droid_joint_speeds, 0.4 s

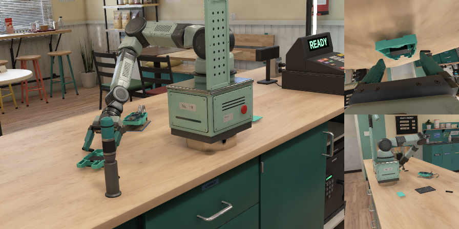R joints 0 81 47 119 -58 -5 -45, 193 374 51, -36 70 -61, -89 -45 0, 94. Camera -1038 1251 552, 68 -69 -26, -72 -69 -5

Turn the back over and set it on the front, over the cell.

[-0.01, 0.09, -0.03, -0.07, -0.03, 0.00, -0.03, 0.00]
